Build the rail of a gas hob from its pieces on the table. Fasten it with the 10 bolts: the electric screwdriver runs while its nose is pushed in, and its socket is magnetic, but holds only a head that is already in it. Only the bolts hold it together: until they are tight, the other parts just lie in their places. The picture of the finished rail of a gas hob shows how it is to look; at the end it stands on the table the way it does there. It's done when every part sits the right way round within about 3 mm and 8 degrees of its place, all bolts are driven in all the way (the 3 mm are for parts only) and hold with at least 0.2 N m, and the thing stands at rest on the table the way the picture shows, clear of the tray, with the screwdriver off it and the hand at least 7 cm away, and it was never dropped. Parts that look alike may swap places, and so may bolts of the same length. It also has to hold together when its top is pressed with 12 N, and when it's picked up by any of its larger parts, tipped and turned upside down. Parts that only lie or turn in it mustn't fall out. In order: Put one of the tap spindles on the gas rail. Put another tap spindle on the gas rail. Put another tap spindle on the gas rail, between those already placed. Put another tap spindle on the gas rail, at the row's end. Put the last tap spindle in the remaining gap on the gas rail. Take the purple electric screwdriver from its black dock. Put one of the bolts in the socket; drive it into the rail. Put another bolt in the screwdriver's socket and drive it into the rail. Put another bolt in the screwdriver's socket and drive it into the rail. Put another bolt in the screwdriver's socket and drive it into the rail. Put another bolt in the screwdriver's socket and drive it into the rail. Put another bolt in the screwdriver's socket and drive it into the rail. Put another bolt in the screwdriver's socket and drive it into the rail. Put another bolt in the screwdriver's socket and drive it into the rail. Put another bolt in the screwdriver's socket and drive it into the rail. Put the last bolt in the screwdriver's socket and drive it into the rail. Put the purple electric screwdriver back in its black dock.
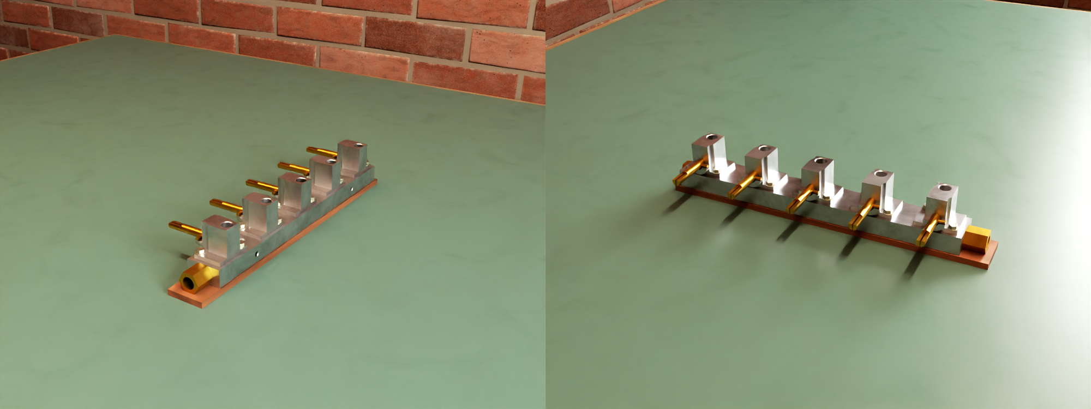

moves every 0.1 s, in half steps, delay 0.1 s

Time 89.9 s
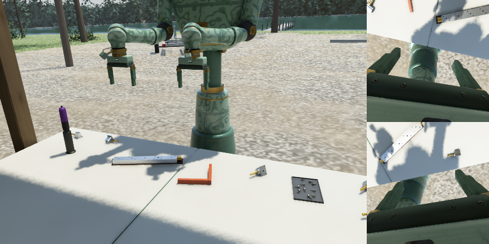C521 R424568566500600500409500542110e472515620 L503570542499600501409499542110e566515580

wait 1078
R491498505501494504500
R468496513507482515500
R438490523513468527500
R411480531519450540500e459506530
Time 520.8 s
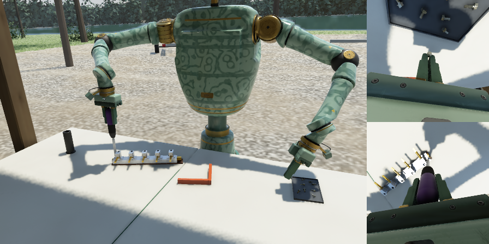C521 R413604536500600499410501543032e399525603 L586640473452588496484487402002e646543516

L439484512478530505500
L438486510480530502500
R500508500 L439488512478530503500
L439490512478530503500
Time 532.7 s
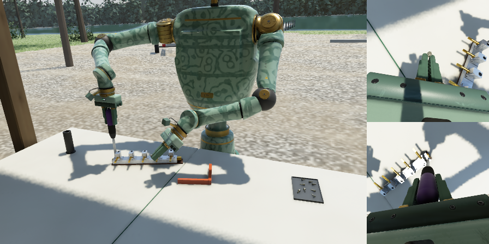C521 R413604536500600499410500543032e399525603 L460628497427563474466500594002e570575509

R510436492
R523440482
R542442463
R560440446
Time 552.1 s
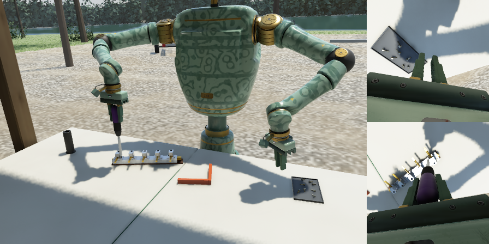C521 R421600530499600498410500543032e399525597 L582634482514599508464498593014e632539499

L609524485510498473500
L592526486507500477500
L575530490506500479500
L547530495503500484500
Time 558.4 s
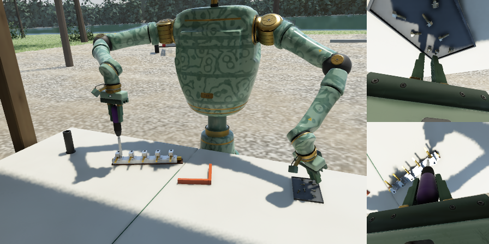C521 R421600530499600498410500543032e399525597 L615647477542589517463499593014e630544499

hold
hold
hold
hold
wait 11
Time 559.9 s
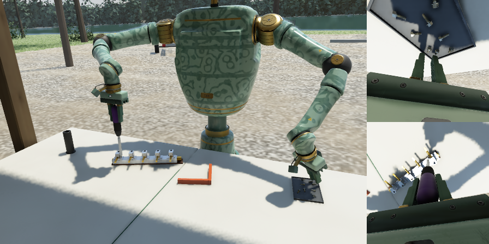C521 R421600530499600498410500543032e399525597 L615647477542589517463499593014e630544499

hold
hold
hold
hold
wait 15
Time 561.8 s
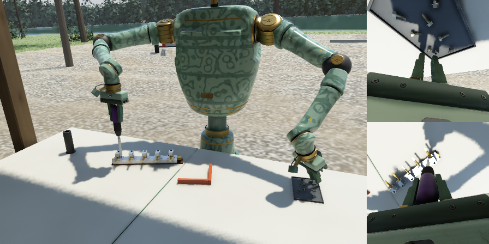C521 R421600530499600498410500543032e399525597 L615647477542589517463499593014e630544499

hold
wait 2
R501500502 L501502502500500500495
R499504503 L500504500
R498504501 L502508499499502498500
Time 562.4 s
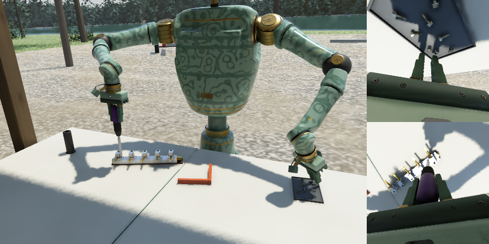C521 R421600530499600498410500543032e399525597 L615647477542589517463499593009e630544499

R497502499 L502510499
R500502500 L501510502
R505500503 L501508502
R504500505 L501506502
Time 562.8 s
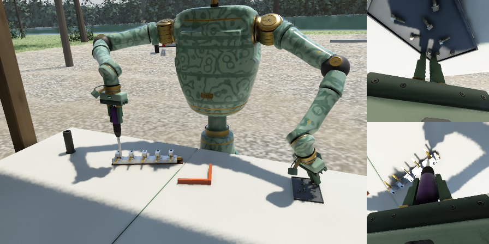C521 R420601530499600499410500543032e399525597 L615649477543589517464500593009e629546499

R497500505 L500504500
hold
R497502497
L500502500
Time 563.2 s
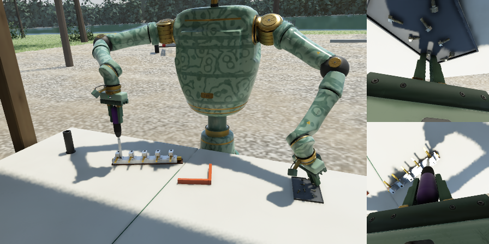C521 R420601531499600498410500543032e399525597 L615650477543589517464500593009e629547499

R502498499
R503498501
hold
hold
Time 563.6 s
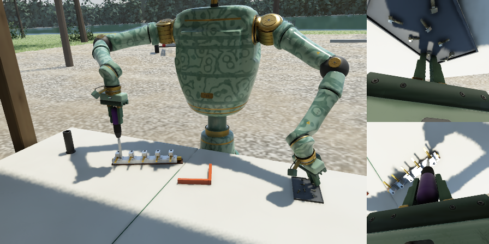C521 R420602531499600498410500543032e399525597 L615650477543589517464500593009e628547499

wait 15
L500502500500500500490
R500504500
R500512500
R502512499
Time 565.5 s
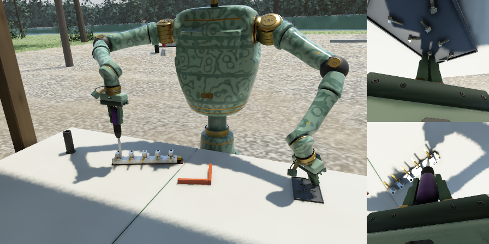C521 R420602531499600498410500543032e399526597 L615650477543589517464500593002e628547499

R500508500
R501508502
L502500499
L502490499
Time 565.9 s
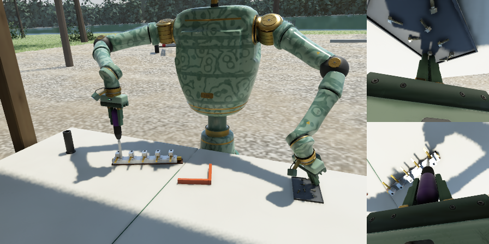C521 R420604531499600499410500543032e399526596 L615650477543589517464500593002e628547499

R501508502 L498476501501500502500
L470460506504502511500
L434450509509506520500
L407456512513510525500
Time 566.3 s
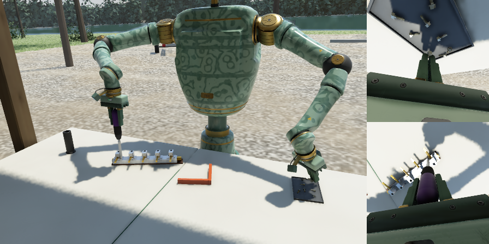C521 R420604531499600498410500543032e399526596 L613645478540590517465498593002e631544499

R500508500 L397470513513512527500e484492484
L391480513511512528500
L389486516509510528500
L390488517509512528500
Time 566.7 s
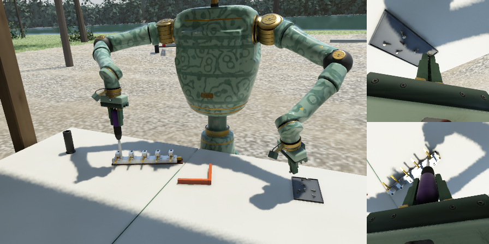C521 R420604530499600499410500543032e399526596 L591638480523595522474484595002e629541497

R501508502 L390488517508512531500
L389490516508512529500
L389490516506512530500
L391492513506514530500
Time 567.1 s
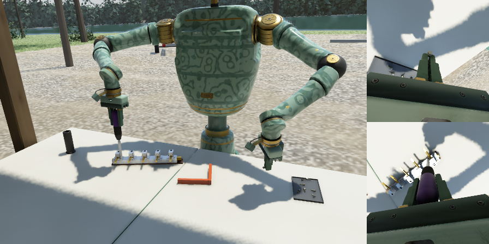C521 R420604531499600499410500543032e399527596 L567635484505596527488474596002e622545494

L391492513504514530500
R501508502 L389492514501512529500
L390492511501512529500
L388492512501512529500
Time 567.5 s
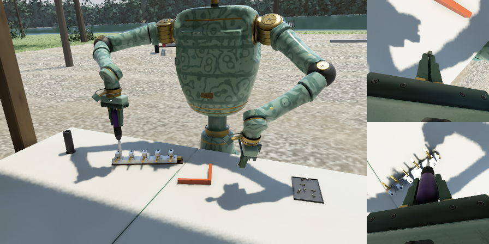C521 R421605530499600499410500543032e399527596 L544633487487594530503470595002e613550492

L387494514499512530500
L389494514497512530500e446524501
L390492511497512530500
L391490509497510530500
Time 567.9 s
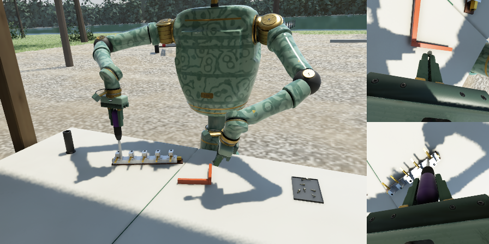C521 R421605531499600498410500543032e399527596 L519632490470589533519472594002e600556492

L390492511495510531500
L392494510494508532500
L392494510494508532500
L392492510494508532500
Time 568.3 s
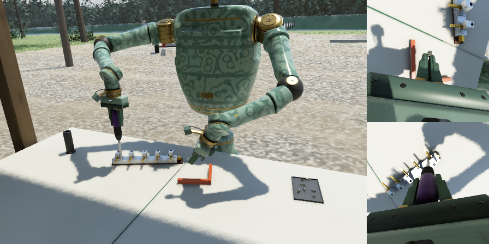C521 R421605531499600499410500543032e399527596 L495630492453581534533480592002e587562494

L392492512494506532500
L403494511494504527500
L417496511495502523500
L435498507494502519500
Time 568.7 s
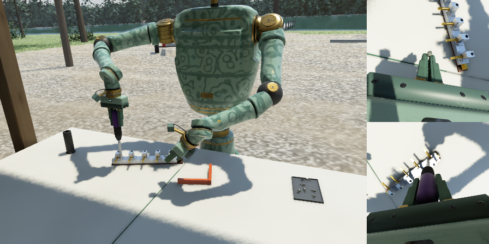C521 R420605531499600498410500543032e399527596 L473629495438570535541492591002e571567501

L453500505496502514500
L472500503497500509500
L484500501
L491500499499500503500
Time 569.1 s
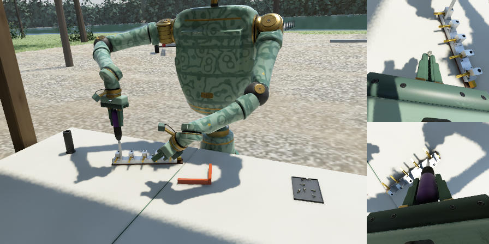C521 R420605531499600498410500543032e399527596 L462628496431564534543498590002e562569506

hold
L500500500
hold
hold
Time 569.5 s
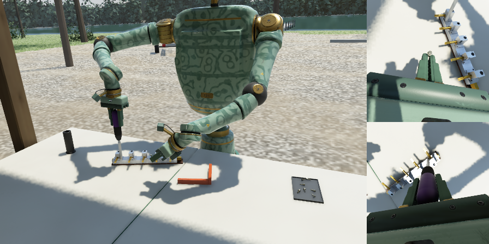C521 R420605531499600498410500543032e399527596 L461628496430563533543500590002e561569506

hold
hold
hold
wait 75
R503484501
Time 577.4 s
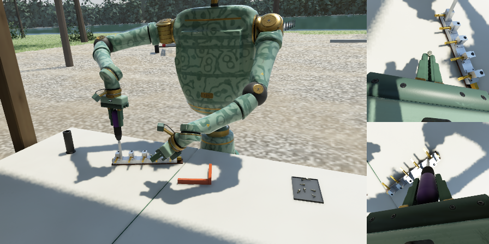C521 R420605531499600498410500543032e399527596 L461628496430563533543500590002e561569506

R503454501
R509438495500498500500
R517438488499494498500
R533440472499490498500
